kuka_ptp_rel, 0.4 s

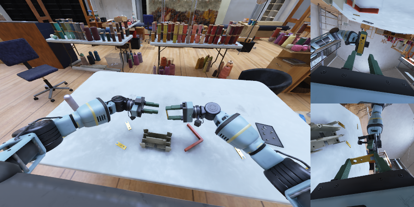R joints 69 28 -54 79 125 -54 12, 541 -16 166, -1 98 -20, 0 20 98, 67. L joints 79 36 -73 76 -21 52 -100, 549 53 185, 0 -100 -4, 100 0 -1, 37. Torso joints 440. Base. Head 7 45. Camera 176 10 595, 70 9 -70, 13 -99 0

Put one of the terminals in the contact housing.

R: PTP_REL {A1 16.11, A2 2.53, A3 -18.45, A4 10.31, A5 -24.37, A6 -0.71, A7 31.98}
R: GRIP(56.9)
L: PTP_REL {A1 10.56, A2 11.07, A3 -4.99, A4 10.99, A5 -1.59, A6 -1.61, A7 14.83}
L: GRIP(32.4)
